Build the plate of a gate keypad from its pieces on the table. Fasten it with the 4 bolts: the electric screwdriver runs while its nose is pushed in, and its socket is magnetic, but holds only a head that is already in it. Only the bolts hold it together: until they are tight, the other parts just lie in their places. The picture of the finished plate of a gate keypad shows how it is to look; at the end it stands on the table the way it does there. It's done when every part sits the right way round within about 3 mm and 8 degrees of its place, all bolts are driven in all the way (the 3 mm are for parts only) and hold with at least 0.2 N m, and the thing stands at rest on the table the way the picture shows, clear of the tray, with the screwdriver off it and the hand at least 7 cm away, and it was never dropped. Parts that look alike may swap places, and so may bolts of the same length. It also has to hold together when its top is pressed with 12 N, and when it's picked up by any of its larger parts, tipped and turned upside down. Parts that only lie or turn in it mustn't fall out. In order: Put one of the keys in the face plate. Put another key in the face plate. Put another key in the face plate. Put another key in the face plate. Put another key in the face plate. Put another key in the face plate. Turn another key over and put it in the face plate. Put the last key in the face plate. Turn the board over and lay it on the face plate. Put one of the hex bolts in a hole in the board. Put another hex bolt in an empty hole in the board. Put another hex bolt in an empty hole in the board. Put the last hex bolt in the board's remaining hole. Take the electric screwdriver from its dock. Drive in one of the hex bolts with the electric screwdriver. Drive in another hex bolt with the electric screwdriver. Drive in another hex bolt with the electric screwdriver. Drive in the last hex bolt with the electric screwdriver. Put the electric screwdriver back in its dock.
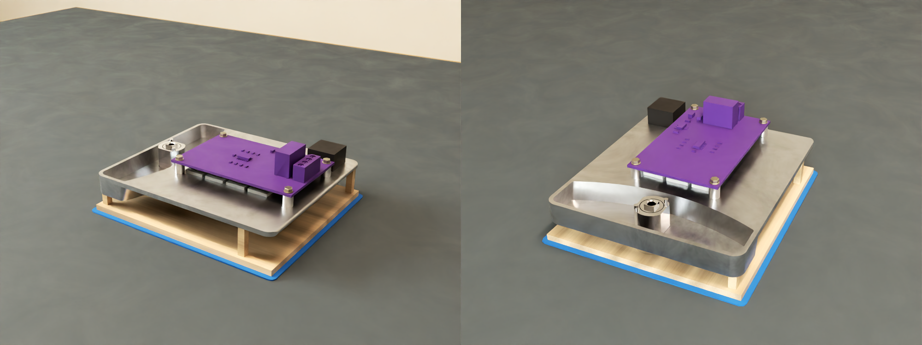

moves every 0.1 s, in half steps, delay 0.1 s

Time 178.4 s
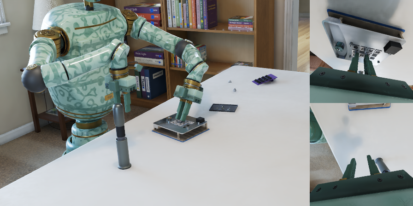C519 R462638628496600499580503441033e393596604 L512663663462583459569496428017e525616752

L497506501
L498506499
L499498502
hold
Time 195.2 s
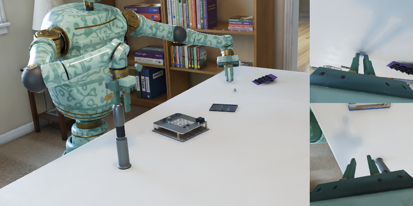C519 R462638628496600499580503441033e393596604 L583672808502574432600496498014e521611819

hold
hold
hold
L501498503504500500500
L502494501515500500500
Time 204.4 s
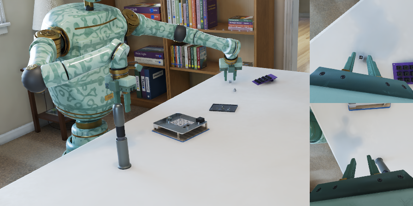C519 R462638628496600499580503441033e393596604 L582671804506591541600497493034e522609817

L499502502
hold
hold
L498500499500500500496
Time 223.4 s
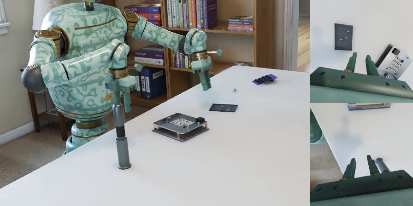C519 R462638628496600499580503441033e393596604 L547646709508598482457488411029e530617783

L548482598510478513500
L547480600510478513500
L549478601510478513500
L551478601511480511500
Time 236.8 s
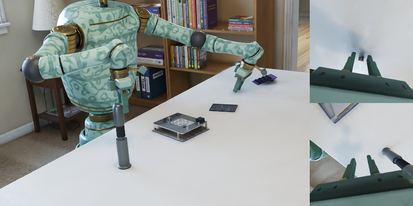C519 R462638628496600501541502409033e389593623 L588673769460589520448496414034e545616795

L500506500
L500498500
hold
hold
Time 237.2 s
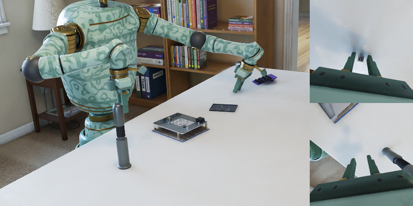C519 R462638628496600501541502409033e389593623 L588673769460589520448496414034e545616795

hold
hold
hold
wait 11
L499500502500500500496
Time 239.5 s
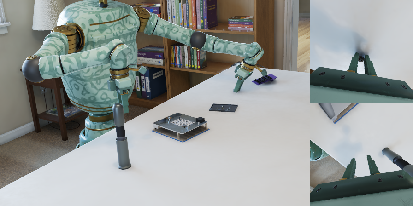C519 R462638628496600501541502409033e389593623 L588673769460589520448496414018e545616795

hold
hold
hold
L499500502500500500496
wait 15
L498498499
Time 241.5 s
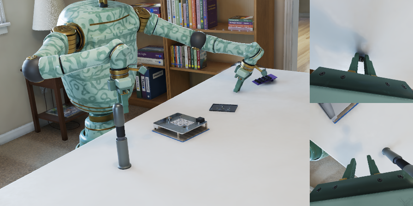C519 R462638628496600501540502409033e389593623 L588673769460589520448496414017e545616795

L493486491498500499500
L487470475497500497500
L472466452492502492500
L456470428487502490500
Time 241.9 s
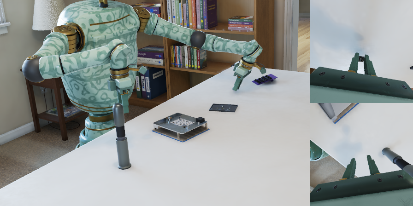C519 R462638628496600501541502409033e389593623 L584669764463591518447495415017e545616798

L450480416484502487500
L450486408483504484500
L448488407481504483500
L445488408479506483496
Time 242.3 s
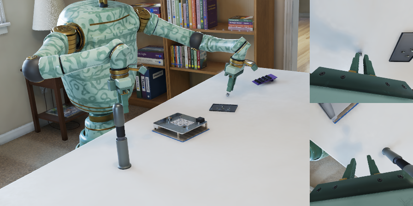C519 R462638628496600501540502409033e389593623 L573665745475596507444491417013e543619799

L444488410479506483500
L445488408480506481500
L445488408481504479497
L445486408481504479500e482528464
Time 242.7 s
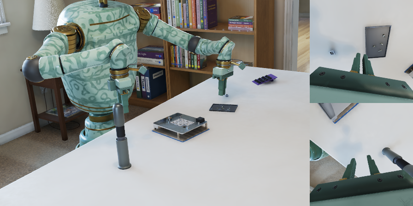C519 R462638628496600501541502409033e389593623 L561663726489599493439488421002e541623795

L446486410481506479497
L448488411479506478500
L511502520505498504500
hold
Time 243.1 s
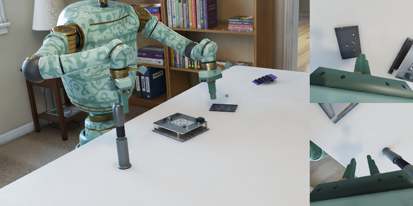C519 R462639627496600501540502409033e389593623 L554662714498599486437488424000e538627789

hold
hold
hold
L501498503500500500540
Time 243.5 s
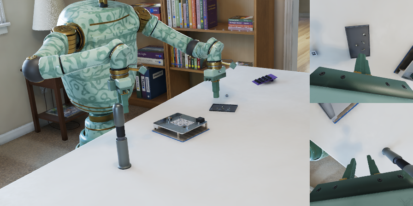C519 R462638627496600501540502409033e389593623 L556662718495599489438488423000e539625791

L500500504500500500540
L499498502500500500540
L500498500500500500521
hold
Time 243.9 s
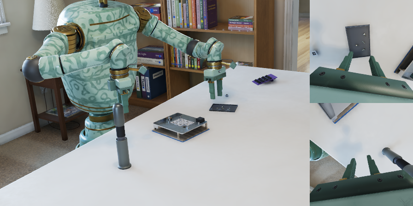C519 R462638628496600501540502409033e389593623 L556662718495599488438488423061e539625791

L499500502
hold
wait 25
L499498502500500500494
L504486510500498500500
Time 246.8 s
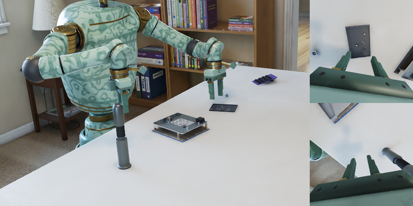C519 R462638628496600501540502409033e389593623 L556662718495599488438488423060e539625791

L512474524500494496493
L520474550499486487500
L526482572500476480492
L532494585497468475500e492500581
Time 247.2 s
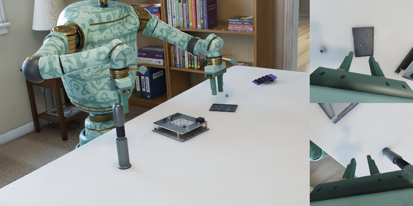C519 R462638628496600501541502409033e389593623 L559657726503599488443492418039e541622801

L534504586496464472495
L536514586494464472500
L535520582492466473500
L532528570493472475500
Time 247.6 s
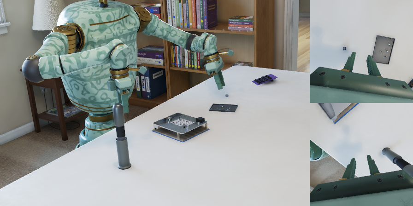C519 R462638628496600501540502409033e389593623 L567660746528595487468497405034e537623820

L526534552493478480500
L517532531496486488500
L510522517498494495500
L505514509499498497500
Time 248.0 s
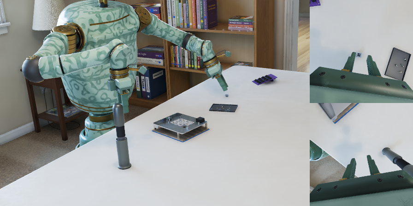C519 R462638628496600501540502409033e389593623 L571666754539591488479496402034e533624827

L502508505
hold
hold
hold
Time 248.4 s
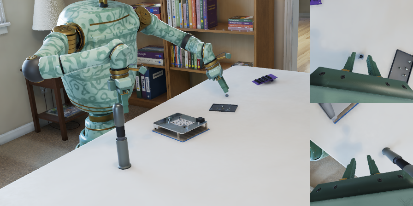C519 R462638628496600501540502409033e389593623 L571667755540591488479496402034e533624828

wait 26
L500502500
L500506500
L503512499
L503516499500502500500
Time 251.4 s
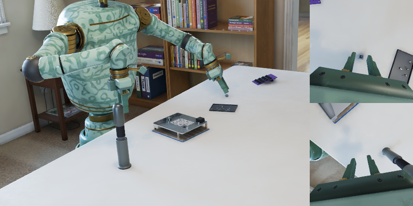C519 R462638628496600501540502409033e389593623 L571669754540591488479496402034e533624828

L504516500
L502512501500502500500
L500506500500502500500
L500502500
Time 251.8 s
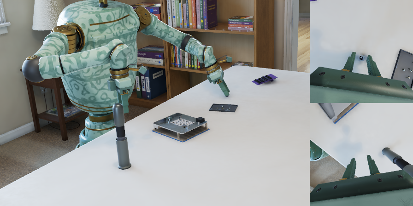C519 R462638628496600501541502409033e389593623 L572672754539591487477496403034e532625828

L500502500
hold
hold
L499498502500500500496
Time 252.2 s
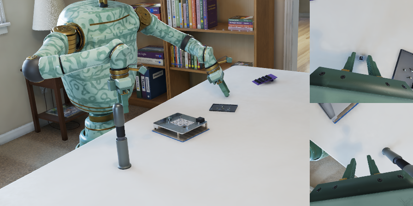C519 R462638628496600501540502409033e389593623 L572672754539591487477496403034e532625828

hold
L500498500500500500496
hold
L498500499500500500496
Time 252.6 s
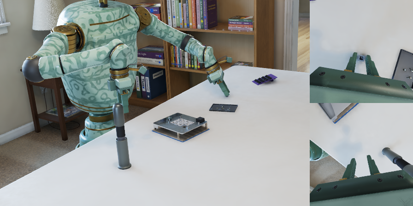C519 R462638628496600501540502409033e389593623 L572672754539591487477496403027e532625827

hold
L499498502500500500496
L500498500
L500498500500500500496
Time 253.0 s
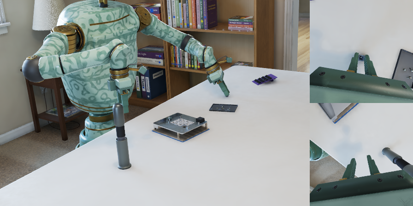C519 R462638628496600501540502409033e389593623 L572672754539591487477496403019e532625827

hold
L499500502500500500496
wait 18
L499496497
L493484486
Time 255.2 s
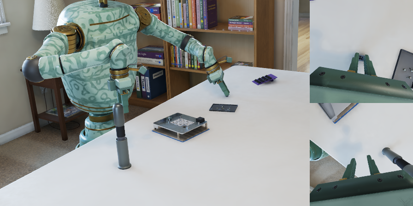C519 R462638628496600501541502409033e389593623 L572672754539591487477496403017e532625827

L482470471500502500500
L467466445500508500500
L455468425500512500500
L449476409500514500500
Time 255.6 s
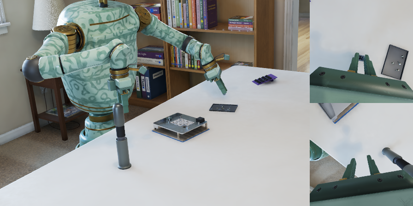C519 R462638628496600501540502409033e389593623 L565666743538591486472496404017e534628819

L448484402501516503500e503530410
L446486400501518503500
L445486403500518500500
L448488407498518499500
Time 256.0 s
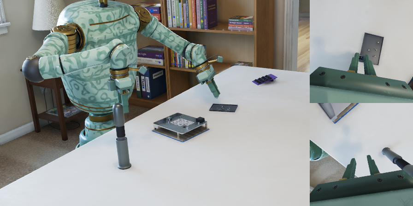C519 R462638628496600501541502409033e389593623 L554662723535592482460497408017e534633799

L450490408499518502500
L451488410499518502500
L451488410500518500500
L448488407498518499500e477502415
